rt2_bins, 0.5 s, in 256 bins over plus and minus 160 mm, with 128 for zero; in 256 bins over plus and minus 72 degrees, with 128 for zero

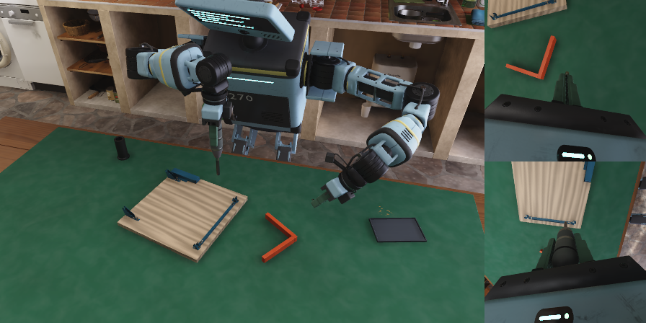R 511 -11 286, 0 -4 -100, -99 -12 1, 35. L 495 296 93, 0 -60 -80, -83 44 -33, 2. Base. Camera 1361 321 889, -76 -23 -60, -28 96 -1

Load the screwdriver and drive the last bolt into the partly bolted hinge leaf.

0 128 128 128 128 128 128 197 132 39 139 103 149 144 255 128 128 128
